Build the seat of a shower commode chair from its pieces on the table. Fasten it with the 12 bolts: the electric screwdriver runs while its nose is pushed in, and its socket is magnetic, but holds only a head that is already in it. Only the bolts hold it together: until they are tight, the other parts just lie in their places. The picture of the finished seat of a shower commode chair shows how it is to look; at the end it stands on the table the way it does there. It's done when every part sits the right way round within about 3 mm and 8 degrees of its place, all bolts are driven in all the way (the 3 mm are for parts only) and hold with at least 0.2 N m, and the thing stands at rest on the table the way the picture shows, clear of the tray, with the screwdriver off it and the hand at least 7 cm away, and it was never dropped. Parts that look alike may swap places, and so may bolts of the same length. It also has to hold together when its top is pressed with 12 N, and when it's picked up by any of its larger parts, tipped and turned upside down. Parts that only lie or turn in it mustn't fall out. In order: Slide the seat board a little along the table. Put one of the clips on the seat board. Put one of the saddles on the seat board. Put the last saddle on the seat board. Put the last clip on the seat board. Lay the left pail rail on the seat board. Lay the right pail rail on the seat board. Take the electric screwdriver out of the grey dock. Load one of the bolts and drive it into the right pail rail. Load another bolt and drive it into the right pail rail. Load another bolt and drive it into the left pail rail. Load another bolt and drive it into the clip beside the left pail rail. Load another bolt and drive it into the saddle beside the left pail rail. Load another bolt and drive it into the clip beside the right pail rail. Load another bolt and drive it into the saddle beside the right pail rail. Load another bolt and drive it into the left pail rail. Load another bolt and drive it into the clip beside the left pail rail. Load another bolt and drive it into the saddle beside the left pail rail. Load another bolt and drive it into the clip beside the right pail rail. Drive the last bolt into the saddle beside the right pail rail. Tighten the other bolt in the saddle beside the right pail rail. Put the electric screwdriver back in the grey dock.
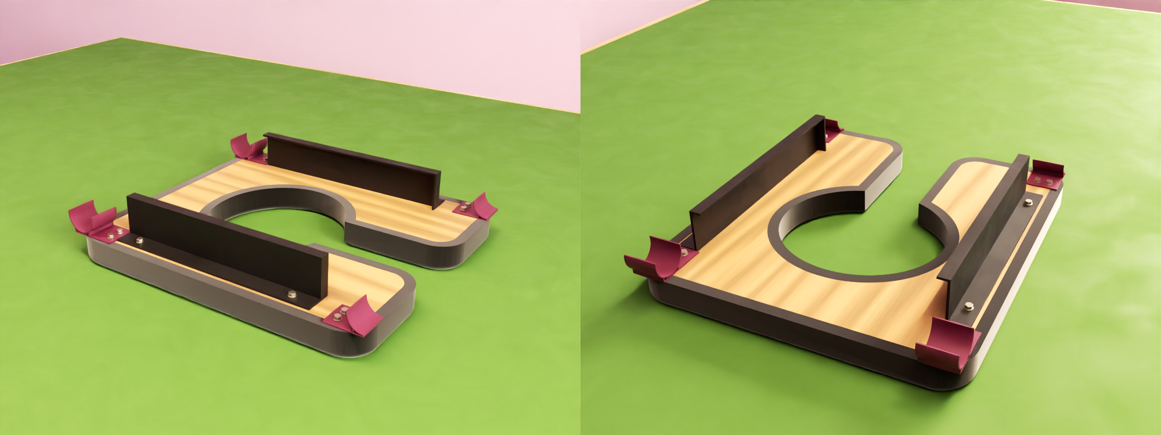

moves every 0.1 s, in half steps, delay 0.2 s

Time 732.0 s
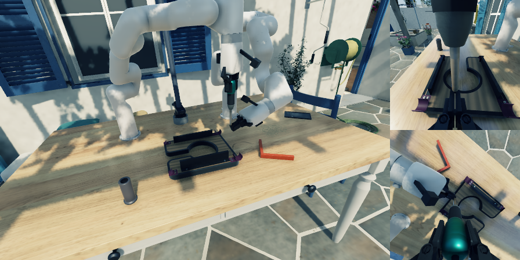C527 R530547423500600500429500429036e431498458 L534591424411537473472500596002e557487502

R500498500500534500500
hold
hold
hold
hold
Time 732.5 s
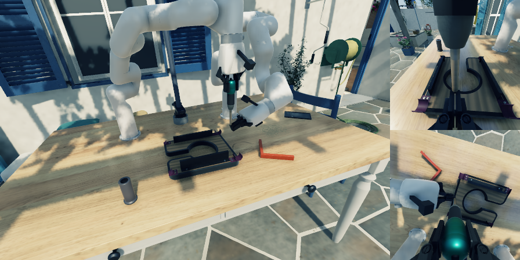C527 R530547423500600500413500450036e431498459 L534591424411536473471500596002e557487502

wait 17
L500500500500500500514
hold
L502500500
L504498502
L512496503502500500489
R500498502500502500500 L523494509506498501500
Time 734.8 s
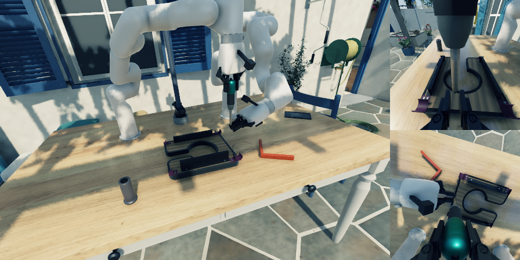C527 R530547423500600500413500450036e431498459 L534591424411536473472500596020e558487502

R495498509500506500500 L535496512512494499500
R487498525500512500500 L546498517524488501500
R479498542500520500500 L554500522536482502500
R469506561500530500500 L562506525546474503500
R461514576500536500500 L564510523552470502500
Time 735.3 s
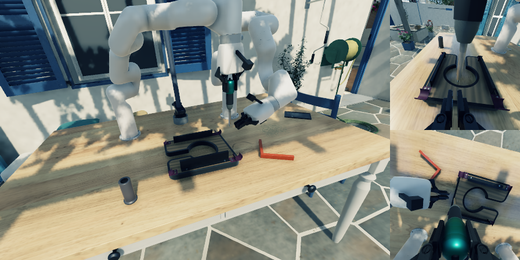C527 R529547427500600500410500456036e428495462 L543590428412540473465487593008e559486505

R459524582500538500500 L566512521554468504500
R459532584502540500500 L570510518556466504493
R461538578502538502500 L575512516556464504500
R467540561500532502500 L573510514552464504500
R475546546500524500500 L574512518550462504500
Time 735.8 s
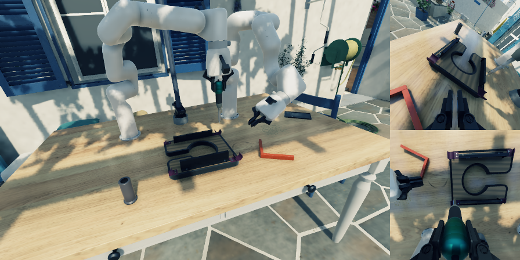C527 R518554447500600500401500489036e414486473 L561593433419551470443446562007e561485508

R483550526502516500500 L572510520550460506500
R491548507502508500500 L578508525548458505500
R498542498500504500500 L577506531548458505500
R501534494 L577504533546456505500e504500498
R503524494 L582502537546454505500
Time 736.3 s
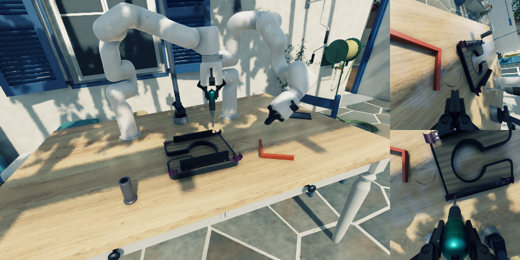C527 R514568455500600501400499506036e411485475 L583595440429563468433425501000e563486508

R503512494 L580502541544454507500
R500506496 L578500545542452507500
L575504553542450507500
L572502554540450506500
L568504560538448506500
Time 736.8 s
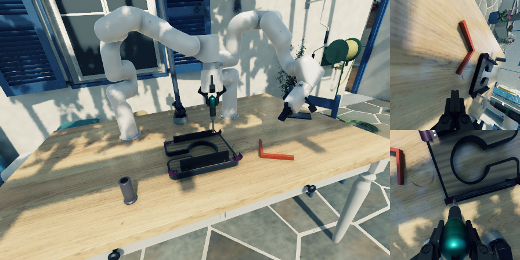C527 R514572454500600501400500507036e412485474 L605596452440572466451433444000e565486509

L565502564536446506500
L561502563533446508500
L559500567533446508500
L553500566531446507500
L549500566529444509500
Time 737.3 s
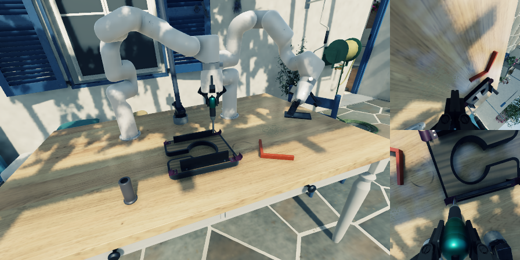C527 R514572454500600500400500506036e412485474 L622597469452580464493456411000e567486512

L543502567527444509500
L541502569527442509500
L539506569525440509500
L537514566523440509500
L537526566521438508500
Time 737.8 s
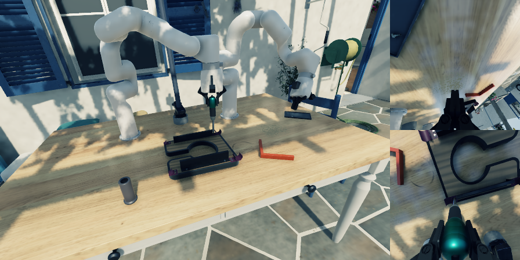C527 R514572454500600500400500506036e412485474 L633597486464585463540478411000e567485516

L530538558517442508500
L523550549515448510500e526516465
L516550536511458507500
L510548521508470503500
L505538511504480500500
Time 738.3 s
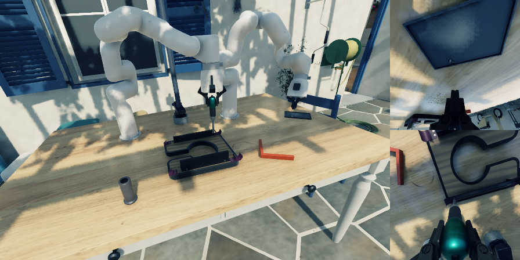C527 R514572454500600500400500506036e412485474 L641608502476589462583498445000e573488510

L498526498502492500500
L498514498
L498506498
hold
L500500498500500500500
